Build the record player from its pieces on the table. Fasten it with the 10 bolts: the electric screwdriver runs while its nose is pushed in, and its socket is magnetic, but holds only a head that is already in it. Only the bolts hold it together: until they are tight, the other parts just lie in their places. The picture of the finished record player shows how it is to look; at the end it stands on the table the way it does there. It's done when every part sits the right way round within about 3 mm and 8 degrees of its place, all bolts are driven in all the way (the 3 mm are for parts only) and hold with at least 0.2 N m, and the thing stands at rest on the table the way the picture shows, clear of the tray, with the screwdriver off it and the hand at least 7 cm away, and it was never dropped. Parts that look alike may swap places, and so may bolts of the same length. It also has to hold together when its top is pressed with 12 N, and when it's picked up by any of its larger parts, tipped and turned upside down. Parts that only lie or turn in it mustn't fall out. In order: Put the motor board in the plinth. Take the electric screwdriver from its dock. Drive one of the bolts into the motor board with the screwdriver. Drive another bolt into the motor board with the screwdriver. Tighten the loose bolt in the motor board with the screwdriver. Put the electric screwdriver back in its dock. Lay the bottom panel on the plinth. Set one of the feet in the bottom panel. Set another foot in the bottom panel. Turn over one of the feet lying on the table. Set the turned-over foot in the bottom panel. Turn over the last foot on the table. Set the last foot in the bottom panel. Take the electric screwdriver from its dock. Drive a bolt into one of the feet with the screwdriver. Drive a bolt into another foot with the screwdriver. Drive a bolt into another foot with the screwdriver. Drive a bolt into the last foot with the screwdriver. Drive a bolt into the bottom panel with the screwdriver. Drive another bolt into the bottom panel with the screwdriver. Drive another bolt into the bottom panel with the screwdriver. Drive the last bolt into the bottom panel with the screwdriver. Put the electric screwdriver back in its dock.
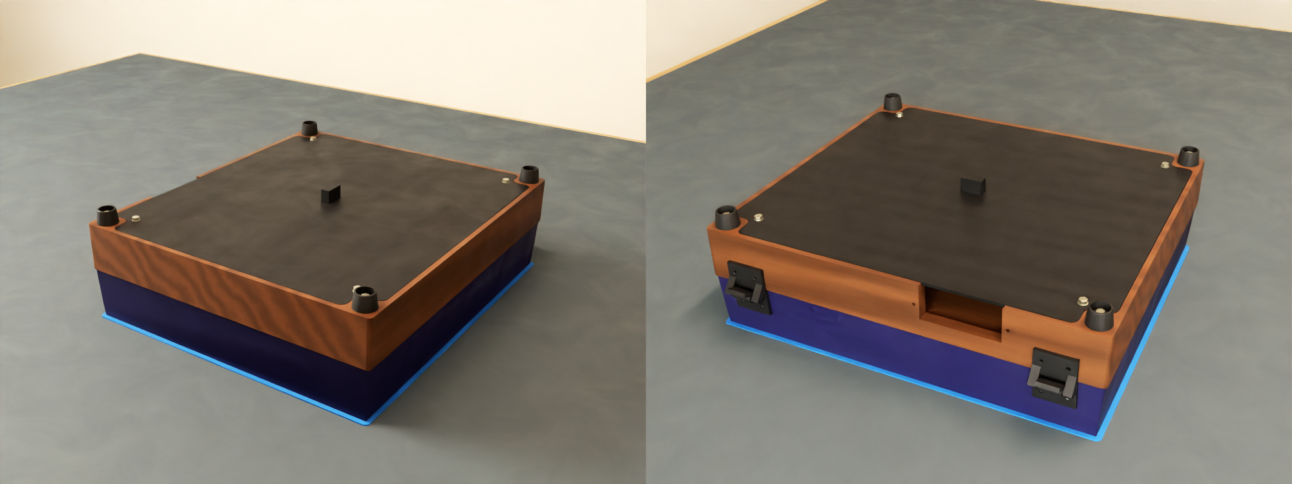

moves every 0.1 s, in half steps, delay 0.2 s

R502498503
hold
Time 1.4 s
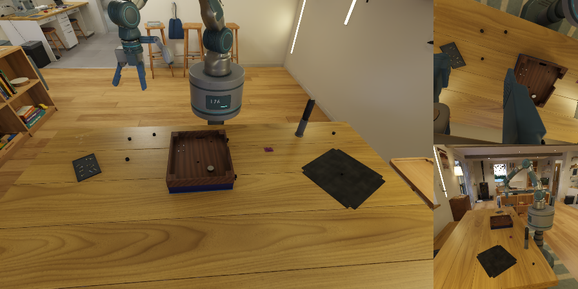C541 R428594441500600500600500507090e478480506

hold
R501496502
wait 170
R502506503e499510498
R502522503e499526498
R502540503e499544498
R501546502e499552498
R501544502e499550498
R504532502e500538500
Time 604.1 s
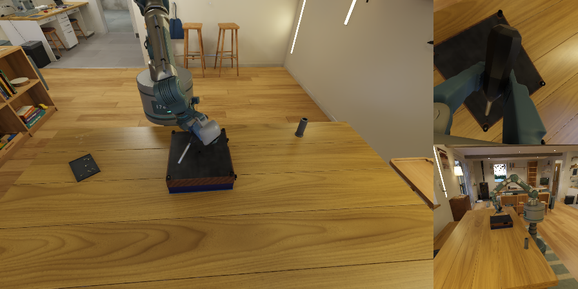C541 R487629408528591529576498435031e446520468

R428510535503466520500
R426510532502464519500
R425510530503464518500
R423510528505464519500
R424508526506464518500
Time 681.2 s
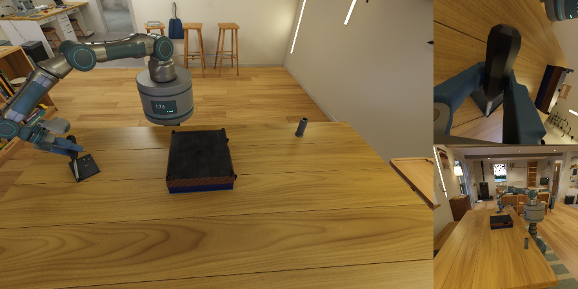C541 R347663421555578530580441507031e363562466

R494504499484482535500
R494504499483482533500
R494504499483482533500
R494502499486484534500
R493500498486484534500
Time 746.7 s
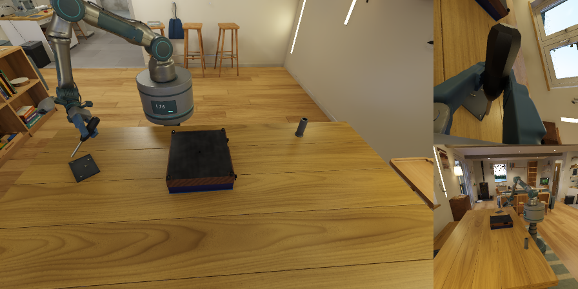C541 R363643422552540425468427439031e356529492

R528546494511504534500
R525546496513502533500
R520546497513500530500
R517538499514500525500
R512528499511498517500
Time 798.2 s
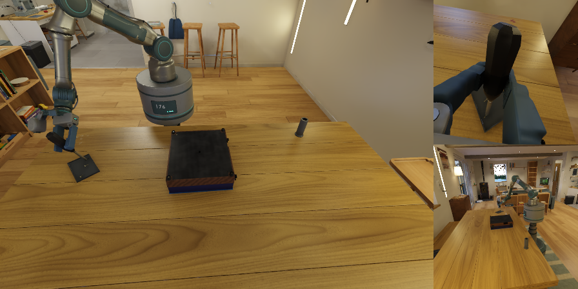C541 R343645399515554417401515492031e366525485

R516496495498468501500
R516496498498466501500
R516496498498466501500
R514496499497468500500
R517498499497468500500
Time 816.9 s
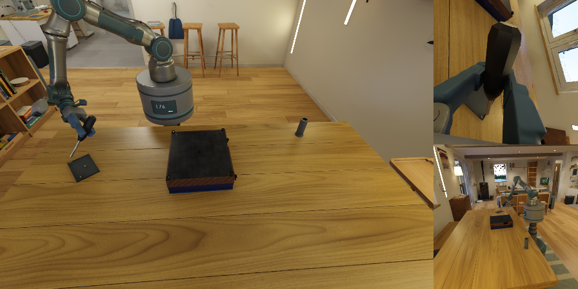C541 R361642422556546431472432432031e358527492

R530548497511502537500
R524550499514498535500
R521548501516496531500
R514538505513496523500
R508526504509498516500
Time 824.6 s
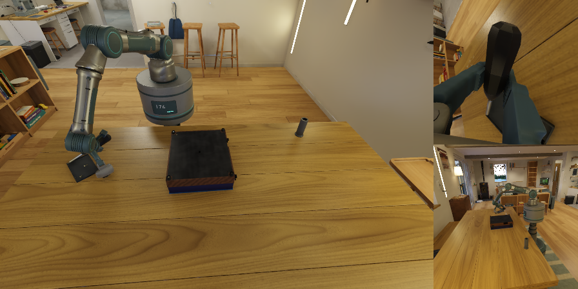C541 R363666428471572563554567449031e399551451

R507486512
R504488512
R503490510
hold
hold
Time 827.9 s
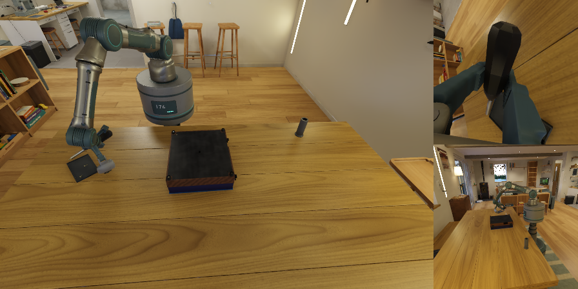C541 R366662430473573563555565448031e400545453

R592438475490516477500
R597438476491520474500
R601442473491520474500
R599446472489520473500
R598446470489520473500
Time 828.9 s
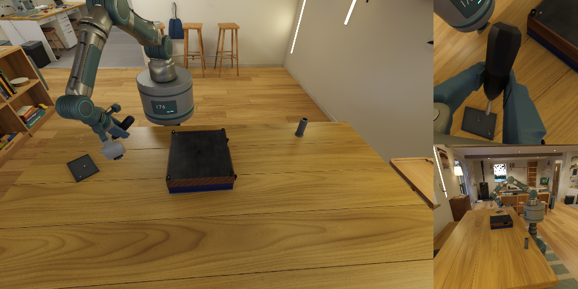C541 R412634416524583550555531422031e411525462

R592454472491524474500
R594456471491524474500
R594458471492524476500
R594460471492524476500
R592460469492524476500
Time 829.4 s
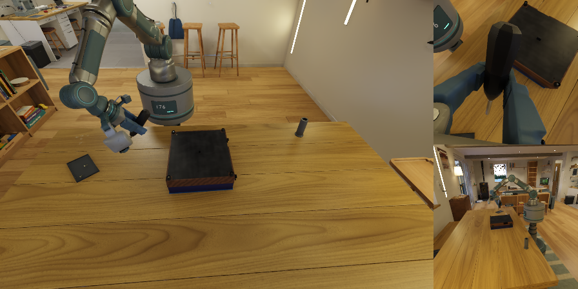C541 R436623408550579535543513411031e415520465

R591462471493524475500
R589466472495524476500
R588470473493526478500
R586472474494526479500
R586476474496526478500
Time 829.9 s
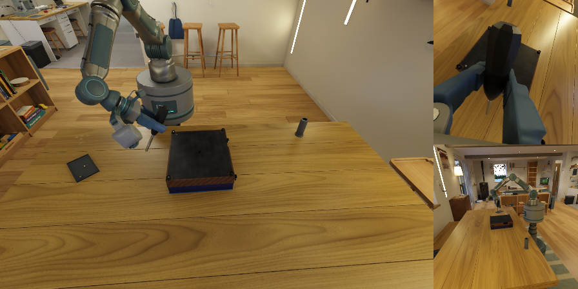C541 R457615401569569520527502404031e418517467

R588478473497526480500
R585482473497528480500
R585484473497528480500
R584488471497528480500
R583492470498528481500
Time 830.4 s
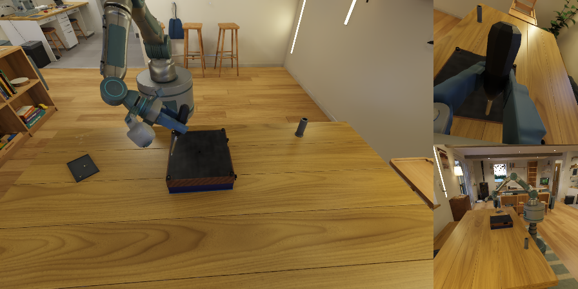C541 R479610394583556500504495400031e425515469

R581492468499528483500
R581494471501528482500
R579494472501528482500
R579498475502528483500
R577502476502526483500
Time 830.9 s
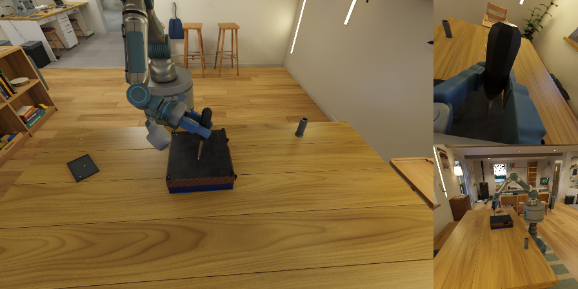C541 R503608385589540477476496403031e437516468

R570510479502524486500
R555516483501520489500
R537516489504514492500
R519514495502508496500
R507508500500504497500
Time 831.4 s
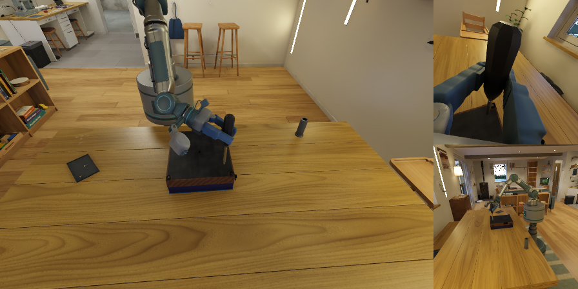C541 R520611379586530460457502410031e447521467

R500504503
hold
hold
hold
hold
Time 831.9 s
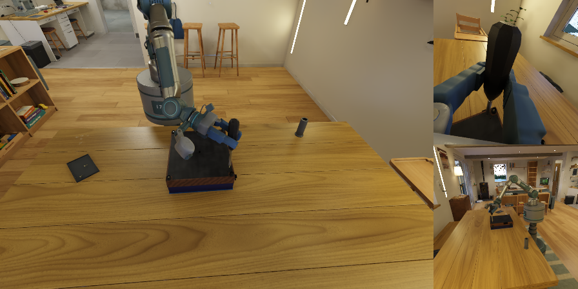C541 R522613378586529458455503411031e448523466

hold
hold
hold
hold
hold
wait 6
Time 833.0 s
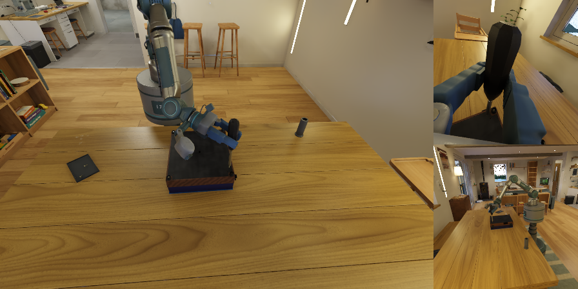C541 R522613378586529458455503411031e448523466

hold
hold
hold
hold
hold
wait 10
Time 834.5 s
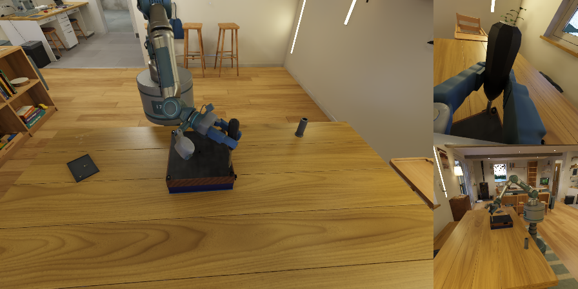C541 R522613378586529458455503411031e448523466

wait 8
R497496500
R494498495
R488502491
R486506491
R488508494
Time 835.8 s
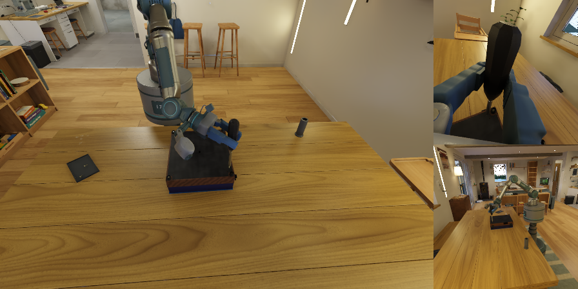C541 R522614377586529458455503411031e448523465

R493506498
R497502502
hold
hold
hold
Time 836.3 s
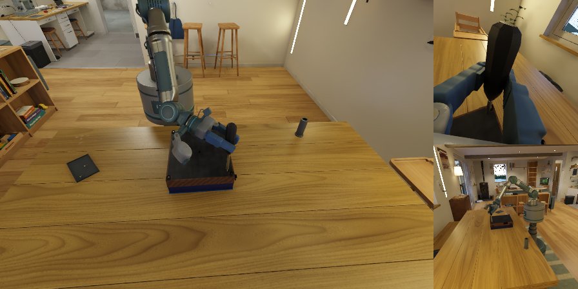C541 R520616376586529458455503411031e448525464

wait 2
R498496501
R499498498
hold
R498498501
R498498504
R497500502
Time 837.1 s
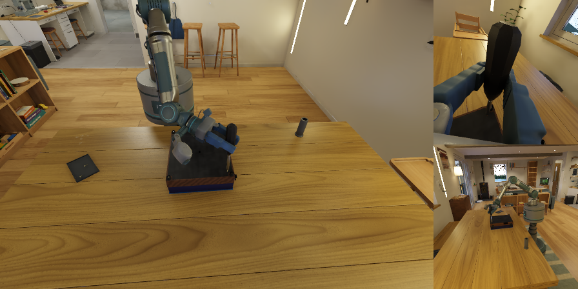C541 R520617376586529458455503411031e448526464

R497500502
hold
R498498504
R498498504
R497500502
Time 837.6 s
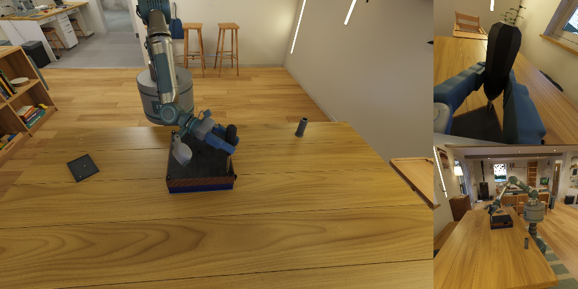C541 R520617376586529458455503411031e448526463

R497500502
R497500502
R497500502
hold
R497498502
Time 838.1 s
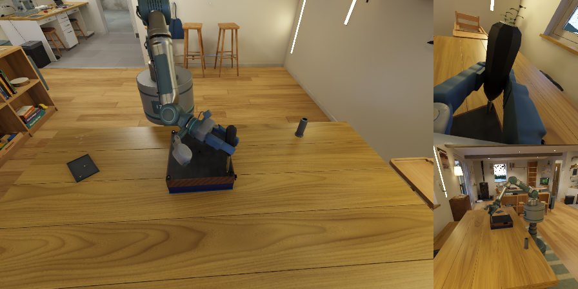C541 R520619376586529458455503411031e448527463

R498498501
R498500501
R498500501
R497496502
hold
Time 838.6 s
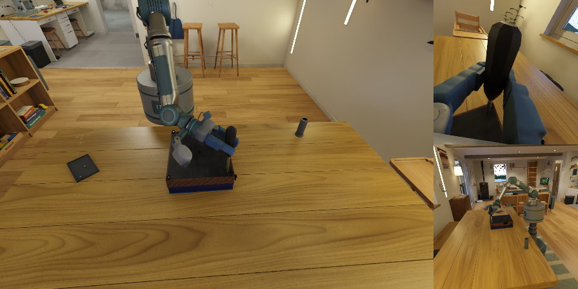C541 R520619376586529458455503411031e448527462

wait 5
R498498501
R500502503
R500506503
R497508502
R498506501
hold
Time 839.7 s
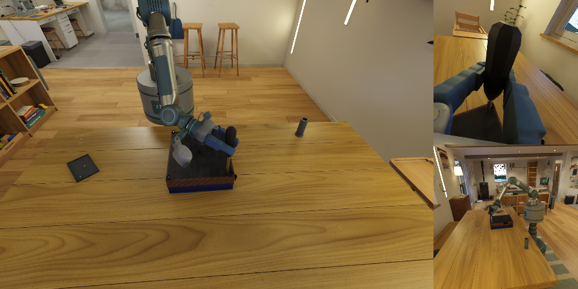C541 R520620376586529458455503411031e448528462

R500504503
hold
hold
hold
hold
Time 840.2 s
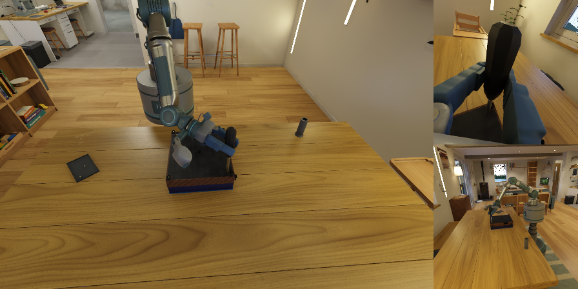C541 R520620376586529458455503411031e448528462

hold
hold
hold
hold
hold
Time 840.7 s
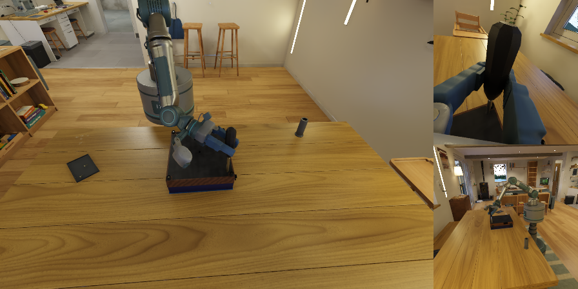C541 R520620376586529458455503411031e448528462

hold
hold
hold
R498504504
hold
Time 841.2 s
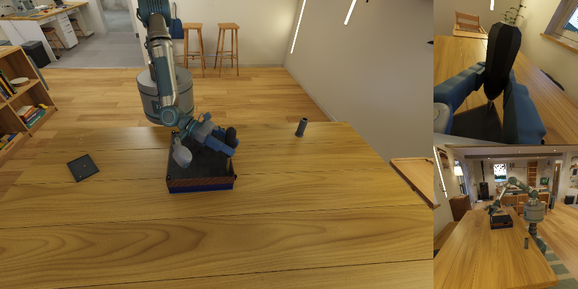C541 R520620376586529458455503411031e448528462

hold
R498504501
hold
hold
hold
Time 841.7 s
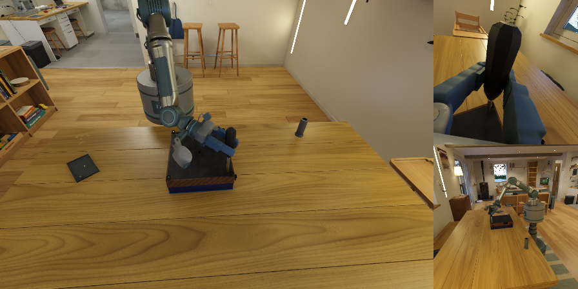C541 R520620376586529458455503411031e448529462

R498504504
hold
hold
R500504503
hold
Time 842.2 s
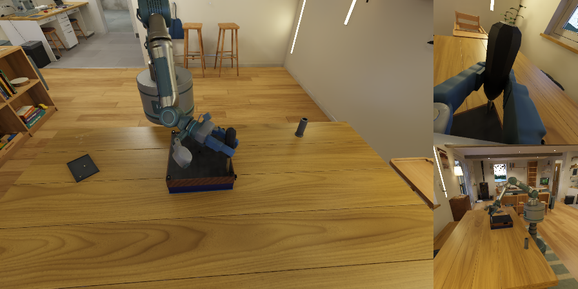C541 R520621376586529458455503411031e448529462

hold
hold
hold
R500504503
hold
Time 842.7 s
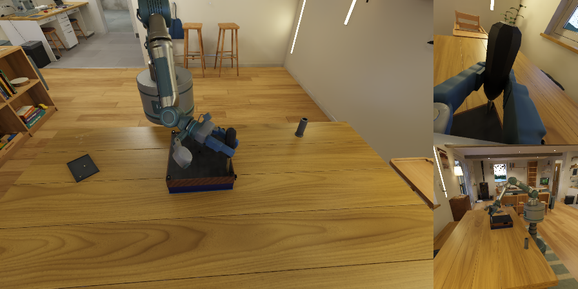C541 R520621376586529458455503411031e448529462

hold
R497504502
hold
hold
R500504503
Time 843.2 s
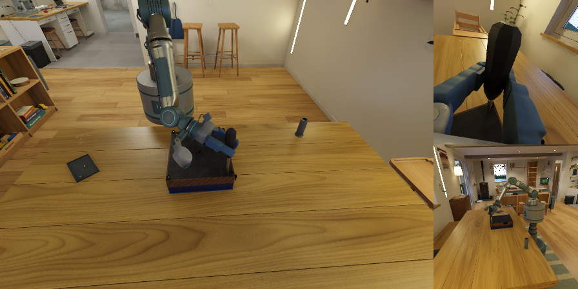C541 R520621376586529458455503411031e448529462

hold
hold
hold
R497506502
hold
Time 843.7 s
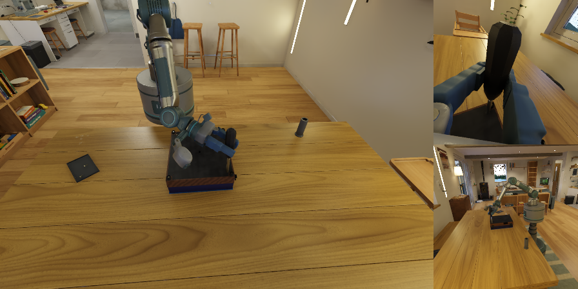C541 R520621376586529459456503410031e448529461

R500504503
hold
hold
hold
hold
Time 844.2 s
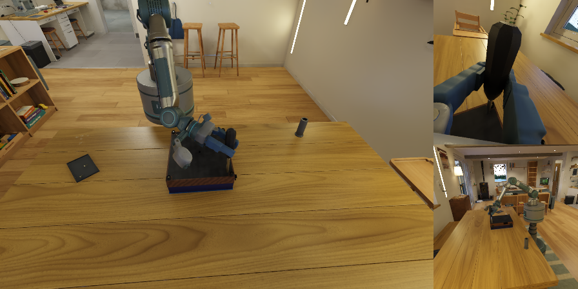C541 R520621376586529458455503411031e448529461

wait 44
R500494503
R498484504
R497478502
R492472503
R478464504500502500500
R459468506503506500500
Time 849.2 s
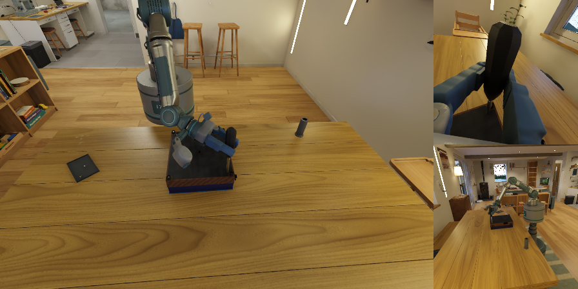C541 R520619376586529458455503411031e448527463

R434472505504512499500
R413480508506516501500
R398488508504518502500
R392494507504518502500
R388500505506520501500
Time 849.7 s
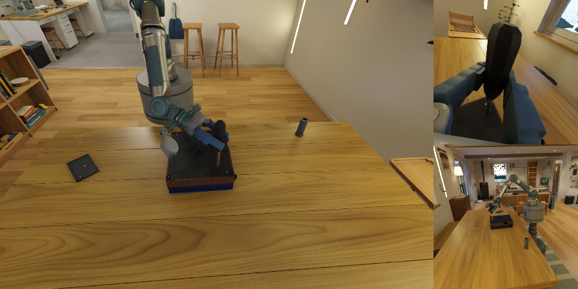C541 R505613377581531451447505415031e439518468

R386500506507520502500
R386500509507520502500
R386502509507520502500
R388504508507520500500
R389506510507520500500
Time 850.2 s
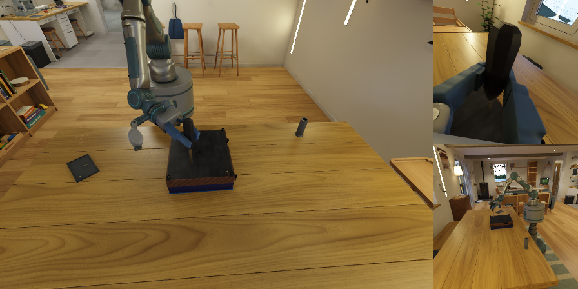C541 R477614378571535439433508426031e427512472

R389506510506520501500
R389504510506520501500
R389504510506520501500
R390506508506520501500
R390508508507520500500
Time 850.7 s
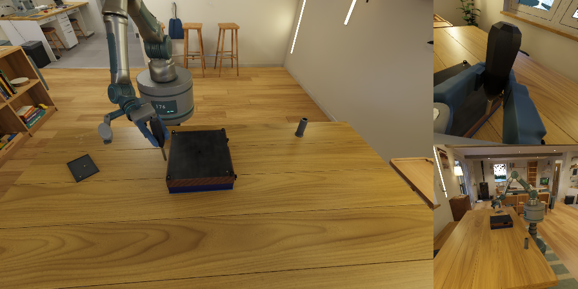C541 R448616380560538429421511439031e414509475

R390512508507520500500
R390514508506520501500
R390516511506520501500
R391516513506520501500
R391516513506520498500
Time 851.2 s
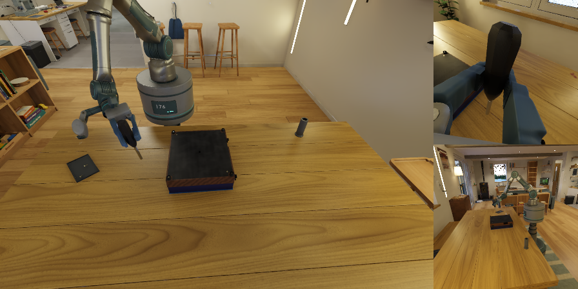C541 R422619382548541423413514453031e404509477

R393518511506520498500
R393518511504520499500
R394520513506520501500
R393520514507520500500
R393520514506520498500
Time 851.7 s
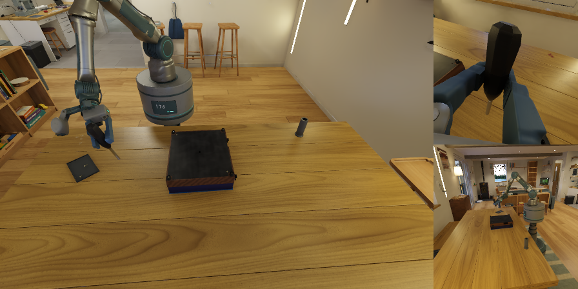C541 R391625385534545417406517471031e389513480

R394520516504520499500
R395522515504520499500
R395524515504518499500
R403524514504518499500
R414522513504516499500
